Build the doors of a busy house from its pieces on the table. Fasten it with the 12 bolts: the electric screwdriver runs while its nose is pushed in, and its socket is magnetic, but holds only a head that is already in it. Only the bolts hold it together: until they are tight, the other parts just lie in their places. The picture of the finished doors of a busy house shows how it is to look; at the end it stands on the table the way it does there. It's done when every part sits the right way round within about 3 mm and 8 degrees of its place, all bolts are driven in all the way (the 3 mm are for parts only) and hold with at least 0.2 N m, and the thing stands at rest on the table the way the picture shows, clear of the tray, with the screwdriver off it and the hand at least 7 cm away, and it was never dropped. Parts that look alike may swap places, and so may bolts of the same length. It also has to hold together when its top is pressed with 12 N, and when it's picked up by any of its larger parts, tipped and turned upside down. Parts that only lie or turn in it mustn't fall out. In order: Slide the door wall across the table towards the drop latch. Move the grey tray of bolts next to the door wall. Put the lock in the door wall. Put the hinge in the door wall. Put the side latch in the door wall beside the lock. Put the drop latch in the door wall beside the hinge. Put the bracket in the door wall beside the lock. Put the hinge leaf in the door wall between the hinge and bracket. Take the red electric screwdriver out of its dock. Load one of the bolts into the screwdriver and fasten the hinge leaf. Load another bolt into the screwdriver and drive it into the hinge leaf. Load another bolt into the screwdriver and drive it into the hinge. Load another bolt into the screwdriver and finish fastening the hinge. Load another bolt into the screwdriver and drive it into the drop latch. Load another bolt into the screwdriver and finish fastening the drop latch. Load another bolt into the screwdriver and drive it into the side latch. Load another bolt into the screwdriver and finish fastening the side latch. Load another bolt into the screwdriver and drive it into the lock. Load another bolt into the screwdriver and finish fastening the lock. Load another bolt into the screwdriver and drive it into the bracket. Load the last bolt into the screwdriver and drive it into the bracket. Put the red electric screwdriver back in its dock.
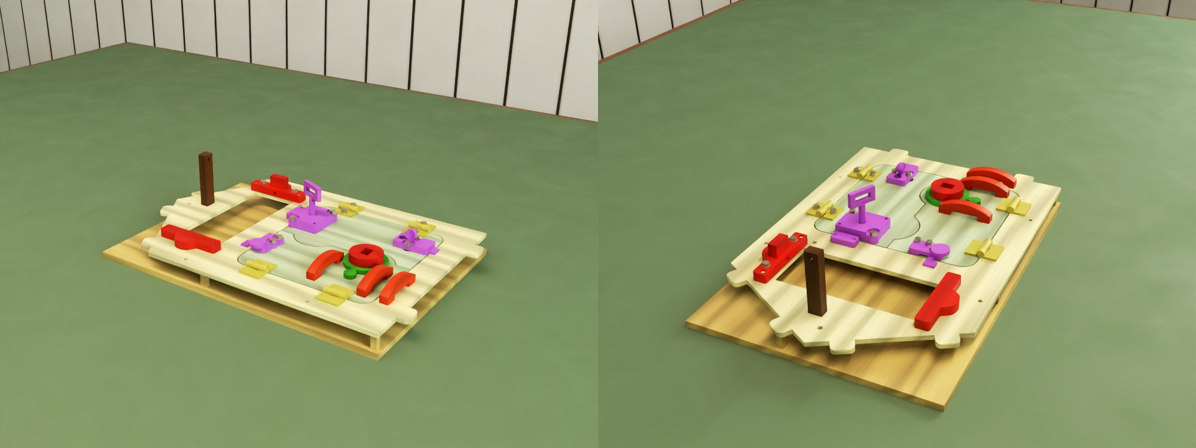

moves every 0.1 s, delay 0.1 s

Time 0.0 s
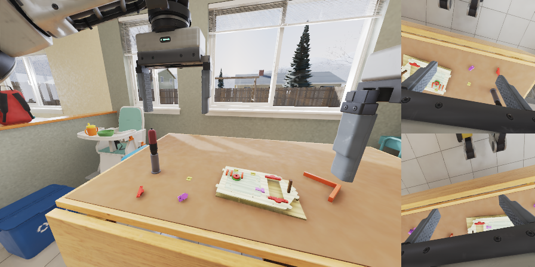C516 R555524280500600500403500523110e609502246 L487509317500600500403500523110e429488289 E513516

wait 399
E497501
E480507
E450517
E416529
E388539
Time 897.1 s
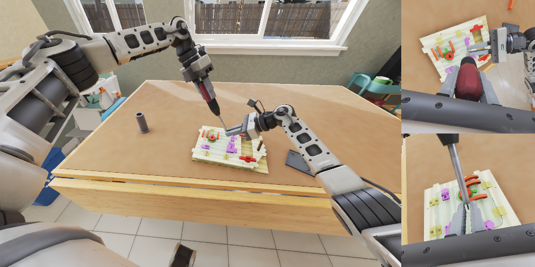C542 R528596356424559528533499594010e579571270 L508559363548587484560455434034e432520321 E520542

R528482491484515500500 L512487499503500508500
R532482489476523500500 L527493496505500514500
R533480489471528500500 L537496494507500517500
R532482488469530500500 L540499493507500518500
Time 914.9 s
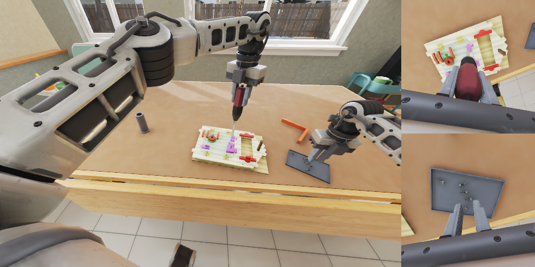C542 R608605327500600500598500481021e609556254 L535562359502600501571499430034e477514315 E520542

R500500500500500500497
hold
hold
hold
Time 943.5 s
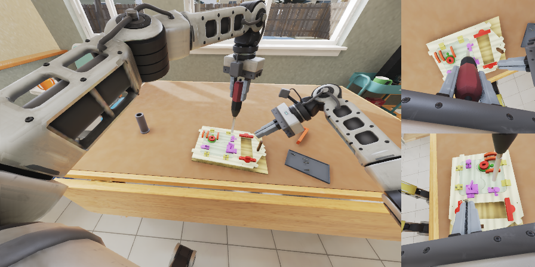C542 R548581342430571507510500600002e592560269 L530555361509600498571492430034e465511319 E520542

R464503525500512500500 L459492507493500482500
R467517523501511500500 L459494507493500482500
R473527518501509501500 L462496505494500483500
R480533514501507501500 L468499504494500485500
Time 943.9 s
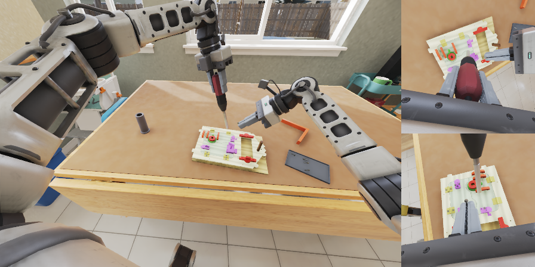C542 R535583351432571517524500597002e585561273 L515553363532594490567470432034e445513321 E520542

R486532510500506500500 L478505502496500489500
R491526507500504500500 L492510498498500494500
R495516504 L500509496
R498507501500501500500
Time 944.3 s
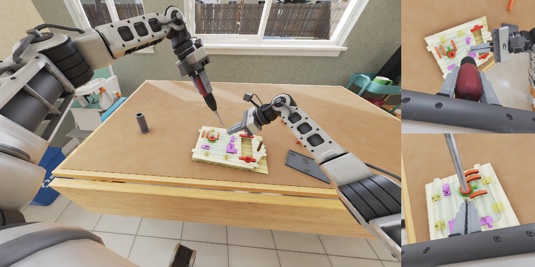C542 R528595356433571523533500595002e579565273 L505555364547587485560456434034e431519320 E520542

L500500500
hold
R501500500 L500499500499500499500
hold
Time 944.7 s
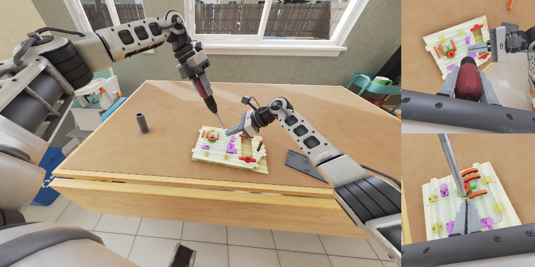C542 R527597356433571523533500594002e579566273 L505556364547587485560456434034e430520321 E520542

hold
hold
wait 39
L502500500
L504501501
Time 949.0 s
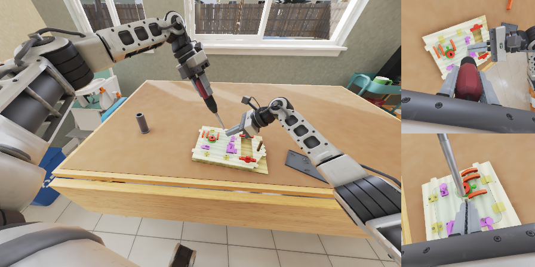C542 R528597356433571523533500594002e579566273 L505556364548586484560455434034e430520321 E520542

L504502501
R500499500 L504503500
L504503500
L503503499
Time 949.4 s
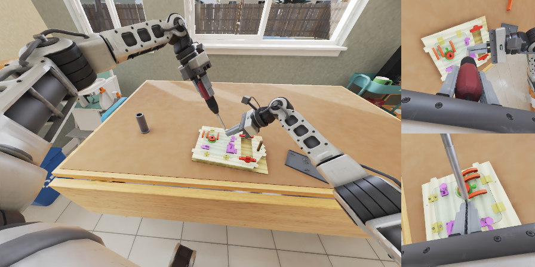C542 R528597356433571523533500594002e579566273 L507558364548586484560455434034e432520321 E520542

L501502499
L499502499
L499502500
L498502500
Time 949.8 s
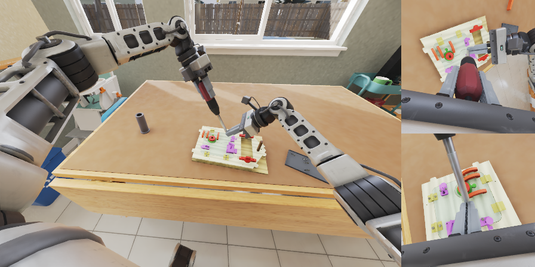C542 R528598356434571523533500594002e579566273 L507559364548586484560455434034e432521321 E520542

L498502500
L497502501
R499498500502500503500 L499502501
R500498500503500506500 L502501500
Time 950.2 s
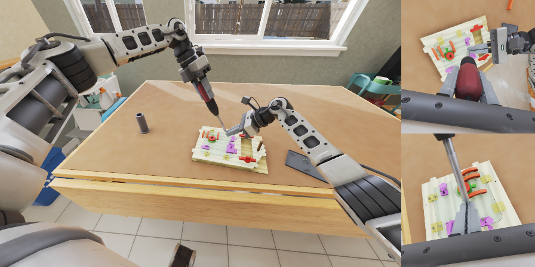C542 R528598356434571523533501594002e579566273 L507559364549586484559454434034e431521321 E520542

R500498500504499509500 L503500499
R499498501504499509500 L502500499
R499499501503500507500 L502502499
L503503499
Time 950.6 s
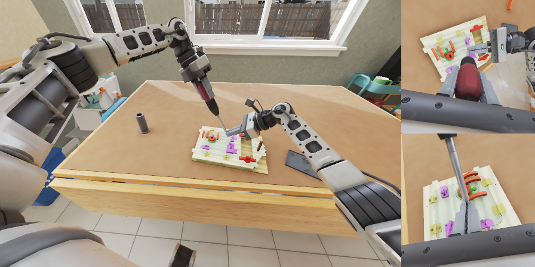C542 R528598357427563526533499594002e579569271 L507559364548586484560454434034e431521321 E520542

R499498500 L504504498
L504504498
L504504498
hold
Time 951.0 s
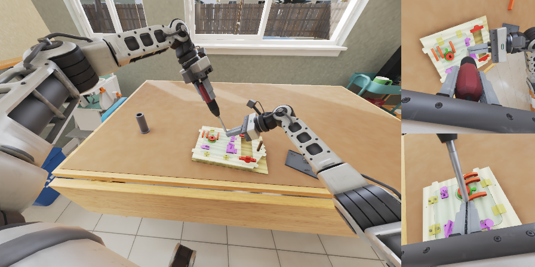C542 R528598357425561527533499594002e579570271 L508560364548587484560455434034e432521321 E520542

L500500500
L497497501
L497497501
L499498500
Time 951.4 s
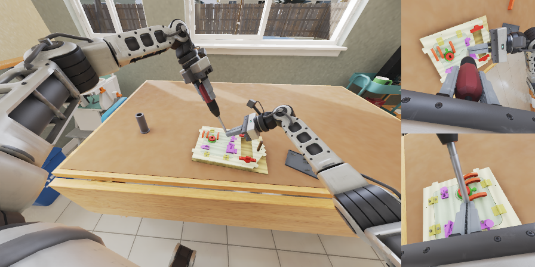C542 R527598357425561527533499594001e579570271 L507560364548586484560454434034e432521321 E520542

hold
hold
hold
hold
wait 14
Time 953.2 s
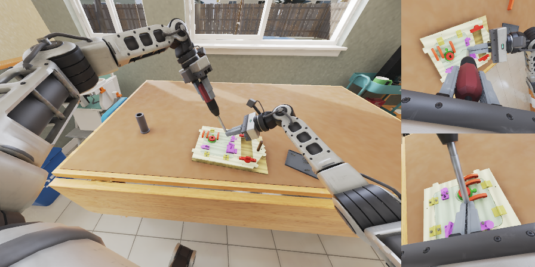C542 R527598357425560527533499594001e579570271 L507560364548586484560454434034e432521321 E520542

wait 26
R500499500500500500514
R500500500500500500509
hold
R505497498 L498494501
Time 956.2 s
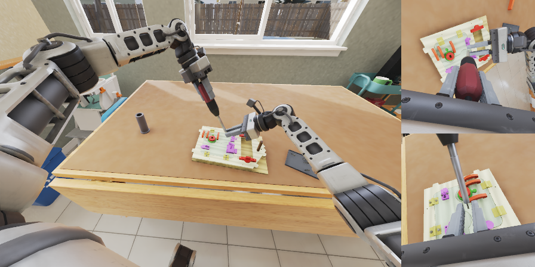C542 R527597357425560527533499594011e579570271 L507560364548586484560455434034e432521321 E520542

R513491495500501500497 L494486502
R522486493493507500500 L501483500502500504500
R528483491484515499505 L516487496504500510500
R531481490477522499500e521493494 L530493491506500515500
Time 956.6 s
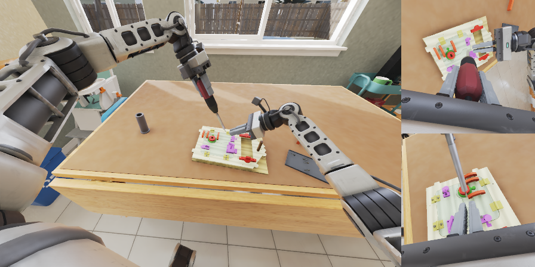C542 R534593355427563528540506591005e586568268 L508555364544589486562459433034e436517321 E520542

R532482489472527500500 L537497489507500517500e549479498
R532483489470529500500 L539499489506500518500
R533484489471530499500 L540499490506500518500
R532487489472531499500 L536504491506500516500
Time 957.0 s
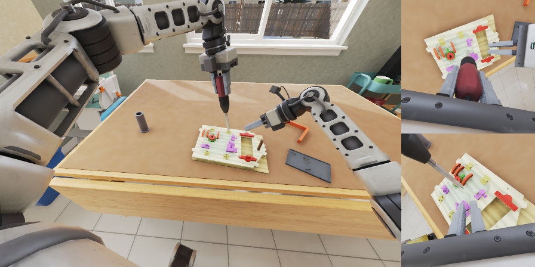C542 R548584350439575527572537559010e594562267 L524553360518598494570483431034e461509319 E520542

R532490489473533499500 L529509493506500513500
R533493488474534498500 L517514496504500508500
R533495487476534498500 L507517498501500503500
R533497488478535497500 L500513500
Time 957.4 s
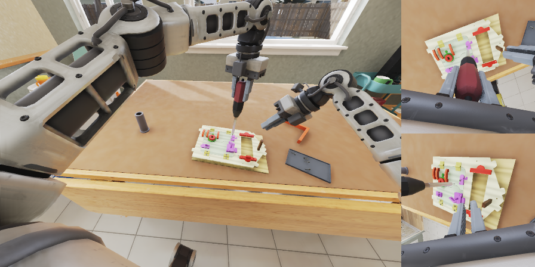C542 R561580346451584522587548508010e598557266 L534557357502600501571499430034e474510315 E520542

R532500488479536496500 L499505500
R532504489481537496500
R533510489482538496500
R534516489484539495500e504502494
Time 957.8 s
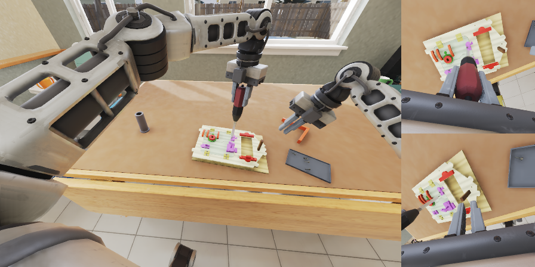C542 R575580341466593517577537448010e602553264 L534561357502600501571499430034e474512316 E520542

R534520489486539494500
R533525489488539493500
R534529489489539493500
R532530489490538493500
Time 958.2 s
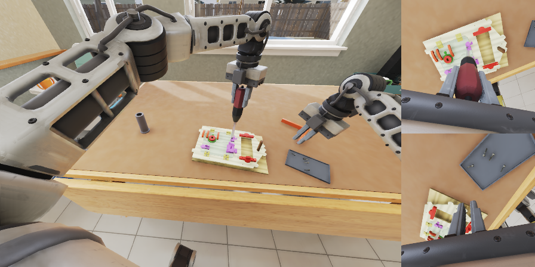C542 R590590336483598511535517408010e604556260 L534562357502600501571499430034e474512316 E520542

R529528490491536492500
R524523491493531493500
R518518493495523495500
R512511496497514497500
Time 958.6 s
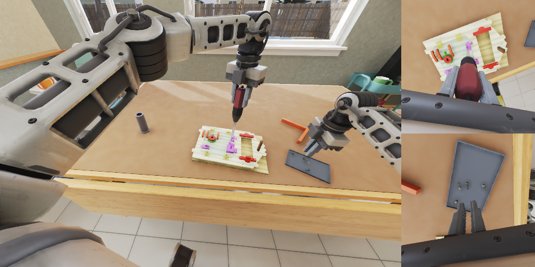C542 R603602332497600503484502401010e605558259 L534562357502600501571499430034e474512316 E520542

hold
R500501500
R499500500
hold
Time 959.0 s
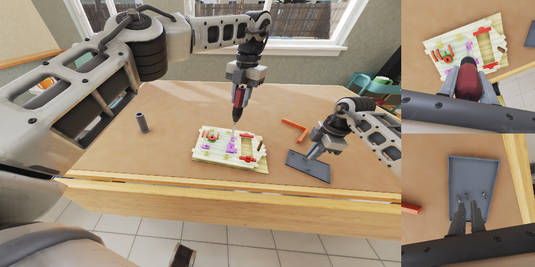C542 R606605331500600500471500404010e604559259 L534562357502600501571499430034e474512316 E520542

hold
hold
hold
hold
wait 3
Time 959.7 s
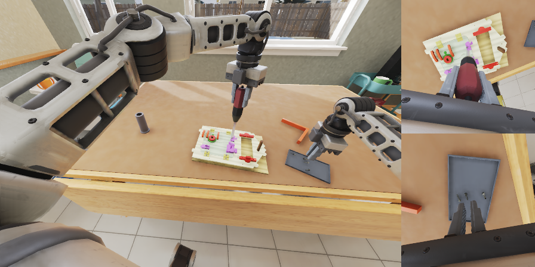C542 R606605331500600500472500404010e604559259 L534562357502600501571499430034e474512316 E520542

hold
hold
hold
hold
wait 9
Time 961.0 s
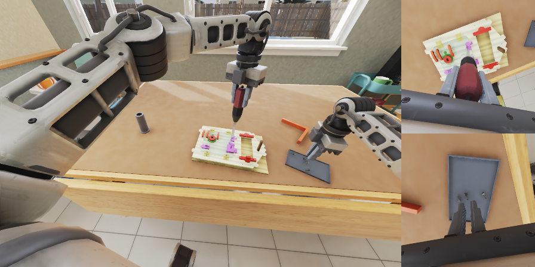C542 R606605331500600501472500404010e604559259 L534562357502600501571499430034e474512316 E520542

hold
hold
hold
hold
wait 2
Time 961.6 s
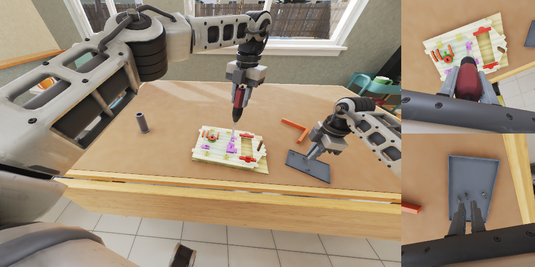C542 R606605331500600500472500404010e604559259 L534562357502600501571499430034e474512316 E520542

hold
hold
hold
hold
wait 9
